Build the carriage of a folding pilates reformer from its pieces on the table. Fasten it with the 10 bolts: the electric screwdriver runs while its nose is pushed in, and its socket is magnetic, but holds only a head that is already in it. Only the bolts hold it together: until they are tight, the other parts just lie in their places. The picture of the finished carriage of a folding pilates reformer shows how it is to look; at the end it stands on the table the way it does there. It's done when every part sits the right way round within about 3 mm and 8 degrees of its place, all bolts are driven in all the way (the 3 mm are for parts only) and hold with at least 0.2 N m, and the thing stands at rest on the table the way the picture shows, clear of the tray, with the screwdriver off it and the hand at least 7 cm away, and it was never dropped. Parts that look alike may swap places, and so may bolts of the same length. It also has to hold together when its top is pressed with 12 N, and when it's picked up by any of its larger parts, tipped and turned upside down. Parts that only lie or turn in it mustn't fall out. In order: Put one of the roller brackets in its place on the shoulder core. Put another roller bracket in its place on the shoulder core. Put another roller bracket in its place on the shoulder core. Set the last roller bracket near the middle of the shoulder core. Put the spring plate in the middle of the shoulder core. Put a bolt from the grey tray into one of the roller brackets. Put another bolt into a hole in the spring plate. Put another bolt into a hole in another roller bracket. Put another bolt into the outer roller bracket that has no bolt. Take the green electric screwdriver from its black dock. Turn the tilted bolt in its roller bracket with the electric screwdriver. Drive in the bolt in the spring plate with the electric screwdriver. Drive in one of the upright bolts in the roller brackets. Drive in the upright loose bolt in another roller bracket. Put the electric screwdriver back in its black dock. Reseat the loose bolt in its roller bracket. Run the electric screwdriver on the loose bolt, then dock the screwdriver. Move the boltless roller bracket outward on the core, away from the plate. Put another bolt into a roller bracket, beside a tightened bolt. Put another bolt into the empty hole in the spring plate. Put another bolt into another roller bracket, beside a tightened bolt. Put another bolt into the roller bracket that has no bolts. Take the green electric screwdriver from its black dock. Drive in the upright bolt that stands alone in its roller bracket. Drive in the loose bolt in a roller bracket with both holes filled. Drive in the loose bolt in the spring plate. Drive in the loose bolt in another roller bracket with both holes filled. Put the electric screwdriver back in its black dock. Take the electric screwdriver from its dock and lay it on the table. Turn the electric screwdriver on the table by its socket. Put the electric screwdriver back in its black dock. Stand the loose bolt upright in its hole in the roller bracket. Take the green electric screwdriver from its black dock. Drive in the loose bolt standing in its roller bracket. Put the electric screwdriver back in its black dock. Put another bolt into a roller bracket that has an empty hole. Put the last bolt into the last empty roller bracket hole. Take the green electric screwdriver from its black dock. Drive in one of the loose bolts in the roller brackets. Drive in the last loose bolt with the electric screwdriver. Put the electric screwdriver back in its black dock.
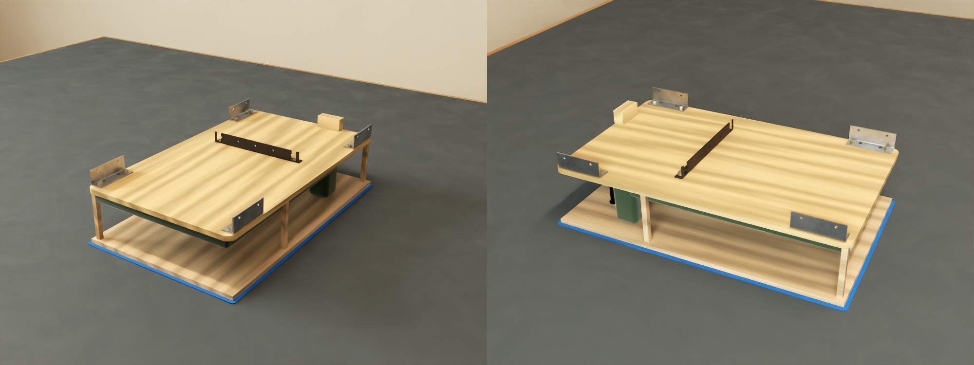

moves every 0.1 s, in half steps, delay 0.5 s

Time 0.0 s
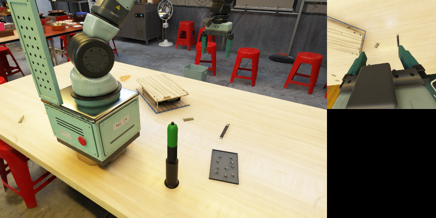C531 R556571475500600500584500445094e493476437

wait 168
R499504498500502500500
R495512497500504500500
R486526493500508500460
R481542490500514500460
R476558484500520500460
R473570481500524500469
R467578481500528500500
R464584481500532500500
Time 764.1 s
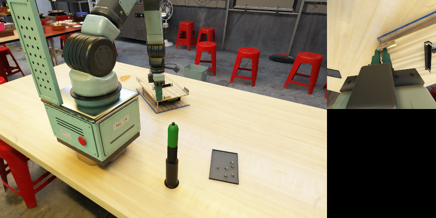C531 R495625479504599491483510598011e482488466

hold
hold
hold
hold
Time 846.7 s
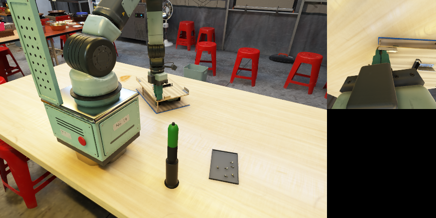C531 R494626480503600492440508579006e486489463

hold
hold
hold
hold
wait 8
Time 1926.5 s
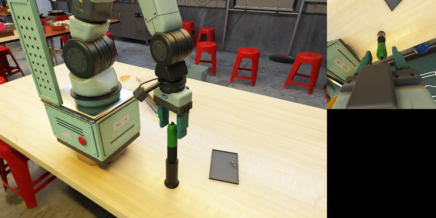C531 R506587368503600502566500425060e467460396

hold
hold
hold
hold
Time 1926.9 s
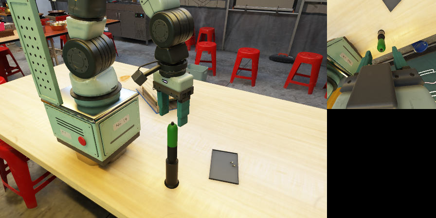C531 R506580367503600502566500425060e463459398

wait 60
R501500502
R510498502500502500500
R520496504500506500462
R535494507498510501500
R552492511498516501500
R571486512501522502500
R586484513501526502500
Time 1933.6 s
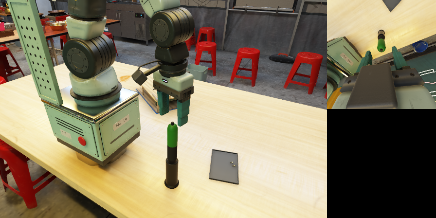C531 R507580368503600502566500425060e463459398

R585494516500526500500
R578510519500528500500
R568536520500530500500
R558558521500530500500
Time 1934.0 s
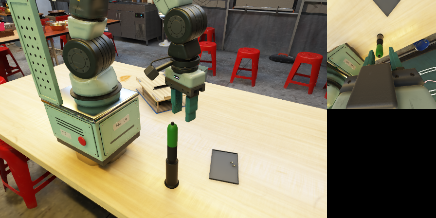C531 R517578369502600502557500418028e468460398

R548578522500528500500
R544586523500528500500
R545590524500530500500
R545592524500530500500
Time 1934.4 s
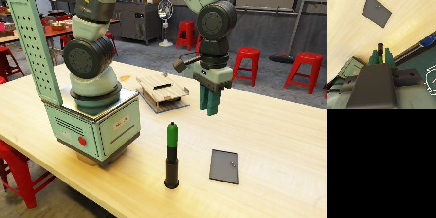C531 R534580373501600501539501408022e481464399

R542590524500528500500
R541592525500530500500
R541588525500530500500
R542588524498528501500
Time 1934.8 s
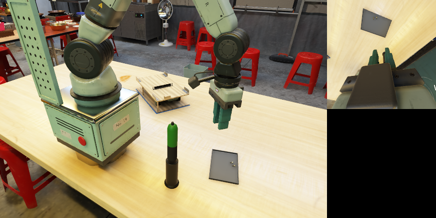C531 R544598378501600501518501402022e499474400

R541582520497524500500
R534574518499522498500
R525564513502516499500
R518552508502510499500
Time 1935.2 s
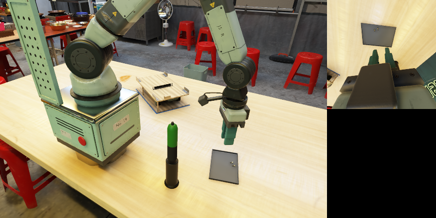C531 R552617384500600501497501400022e514488402

R508534503500506500500
R504518502
R502508499
hold
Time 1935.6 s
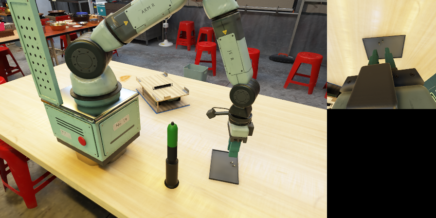C531 R559633387500600500481500402022e524502405

hold
hold
hold
hold
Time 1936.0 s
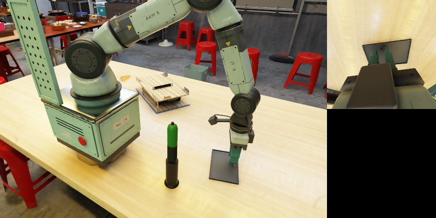C531 R561638388499600500479500402022e527507405

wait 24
R500500500500500500489
R500502500
R500504500
R501508502
R500510503
R498512501
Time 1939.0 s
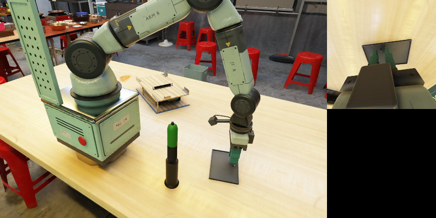C531 R561638388500600500479500402016e527507405

R497514500
R500514500
R502512499
R502510499
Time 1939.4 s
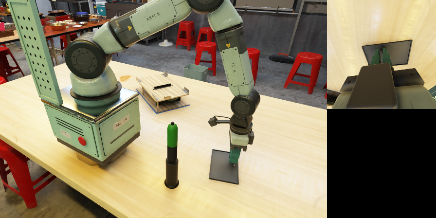C531 R561639388500600500479500402011e527508405

R499512498500500500489
hold
hold
hold
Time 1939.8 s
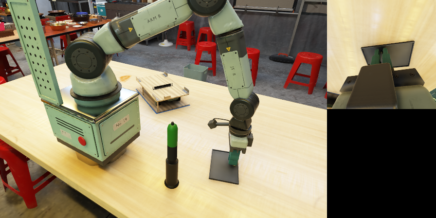C531 R561641388500600500479500402011e528510404

hold
hold
R500500500500500500500
hold
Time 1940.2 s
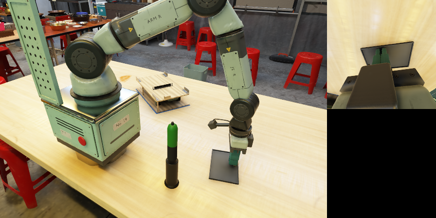C531 R561641387500600500479500402000e528510404

hold
hold
hold
hold
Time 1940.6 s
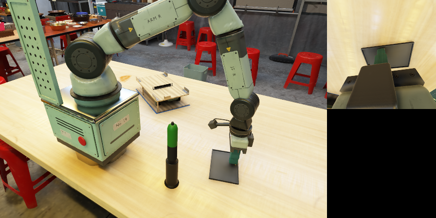C531 R561641388500600500479500402000e528510404

hold
hold
hold
hold
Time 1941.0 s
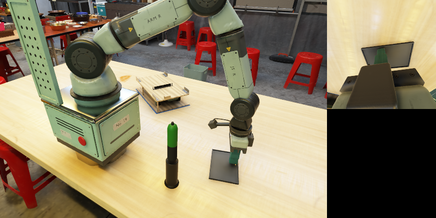C531 R561641388500600500479500402000e528510404

hold
hold
hold
hold
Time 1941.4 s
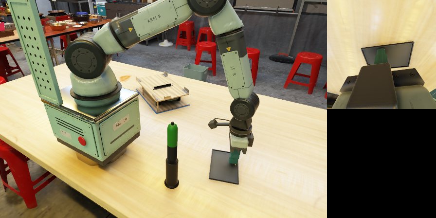C531 R561641388500600500479500402000e528510404

hold
hold
hold
hold
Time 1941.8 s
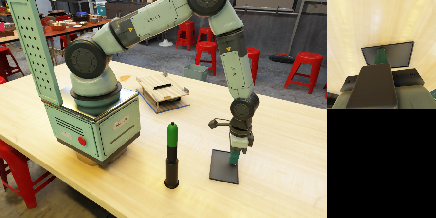C531 R561641388500600500479500402000e528510404

hold
hold
hold
hold
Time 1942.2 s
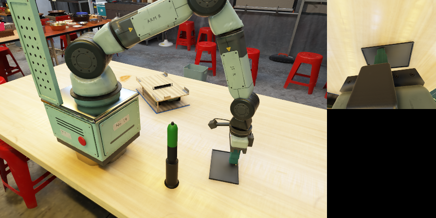C531 R561641388500600500479500402000e528510404

hold
hold
hold
hold
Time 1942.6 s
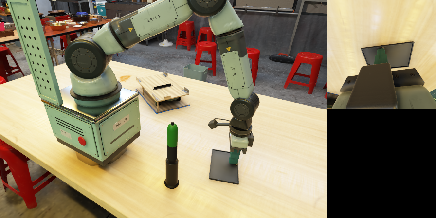C531 R561641388500600500479500402000e528510404

hold
hold
hold
hold
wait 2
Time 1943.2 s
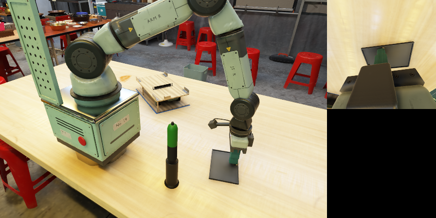C531 R561641388500600500479500402000e528510404

hold
hold
hold
hold
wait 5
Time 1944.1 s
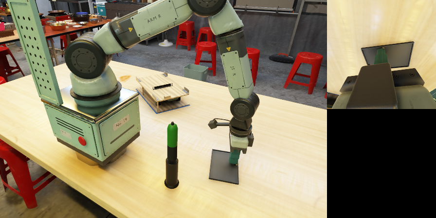C531 R561641388500600500479500402000e528510404

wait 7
R500498500
R500494500500500500540
R503486500500500500540
R506476498500500500540
R512468495500500500536
R519464494
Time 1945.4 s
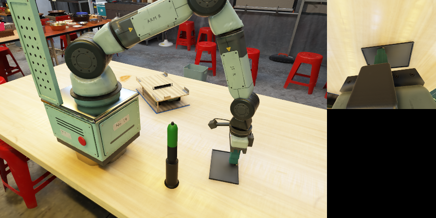C531 R561641388500600500479500402000e528509404

R520468496
R517474496
R510484499
hold
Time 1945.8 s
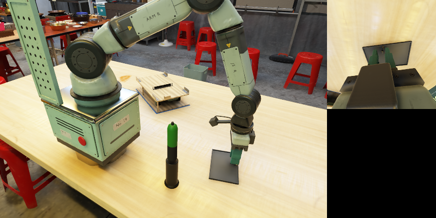C531 R562636387500600500479500402037e527506405

hold
hold
hold
hold
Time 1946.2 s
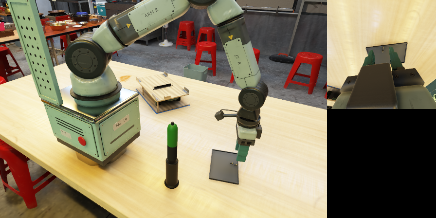C531 R566631386500600500479500402044e525504406

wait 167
R502498499
R500492500
R500486500
R497482500
R492482499500502500478
R484490503500506500500
R478504506500508500500
R474522507501510502500
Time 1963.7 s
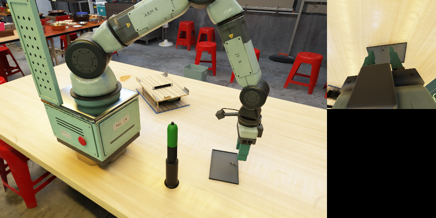C531 R566630387500600500479500402044e525503406

R473536505501510502500
R476540505500508500500
R483536504500504500500
R491526502500502500500
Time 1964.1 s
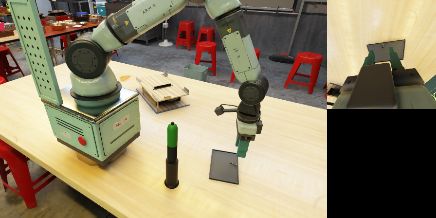C531 R564627387500600500476500403029e523500407

R497516500
R500506500
R500502500
hold
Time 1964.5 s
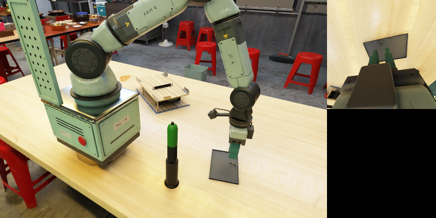C531 R559634388500600500471500404022e525504406

hold
hold
hold
hold
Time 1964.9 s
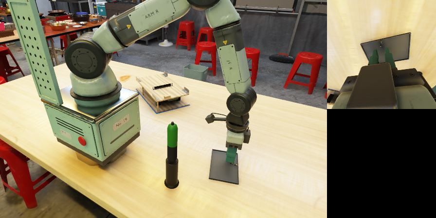C531 R558637388500600500470500405022e526505405

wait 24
R500502500500500500489
R500504500
R500508500
R502512499
R502514499
R502514499
R500512500
R499512498
